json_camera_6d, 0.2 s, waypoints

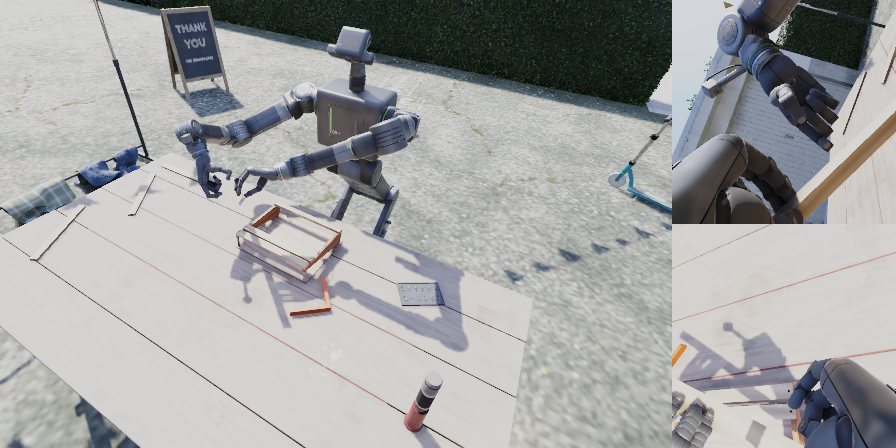R -379 -127 1218, 85 47 22, -49 87 4, 28, tips 16 17 107, 17 76 108, 6 43 74, -10 40 66, -21 39 59. L -313 -99 1165, -59 81 3, 80 58 11, 3, tips 18 -38 123, 20 -57 125, 6 -55 124, -12 -52 121, -28 -55 110. Base. Camera 948, 5 -76 -65
{"right": {"position": [-0.379, -0.127, 1.218], "rotation": [0.171, 0.146, -0.974, -0.491, 0.870, 0.044], "gripper": 0.028, "thumb": [0.016, 0.017, 0.107], "index": [0.017, 0.076, 0.108], "middle": [0.006, 0.043, 0.074], "ring": [-0.010, 0.040, 0.066], "little": [-0.021, 0.039, 0.059]}, "left": {"position": [-0.313, -0.099, 1.165], "rotation": [-0.072, -0.090, 0.993, 0.804, 0.584, 0.112], "gripper": 0.003, "thumb": [0.018, -0.038, 0.123], "index": [0.020, -0.057, 0.125], "middle": [0.006, -0.055, 0.124], "ring": [-0.012, -0.052, 0.121], "little": [-0.028, -0.055, 0.110]}, "base": [0.000, 0.000, 0.000]}

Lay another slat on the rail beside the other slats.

{"right": {"position": [-0.378, -0.129, 1.219], "rotation": [0.172, 0.146, -0.974, -0.491, 0.870, 0.043], "gripper": 0.027, "thumb": [0.016, 0.017, 0.107], "index": [0.017, 0.076, 0.108], "middle": [0.006, 0.044, 0.074], "ring": [-0.010, 0.040, 0.066], "little": [-0.021, 0.039, 0.059]}, "left": {"position": [-0.311, -0.102, 1.165], "rotation": [-0.073, -0.089, 0.993, 0.804, 0.584, 0.111], "gripper": 0.000, "thumb": [0.020, -0.072, 0.105], "index": [0.019, -0.035, 0.113], "middle": [0.005, -0.042, 0.116], "ring": [-0.012, -0.050, 0.119], "little": [-0.028, -0.055, 0.110]}, "base": [0.000, 0.000, 0.000]}
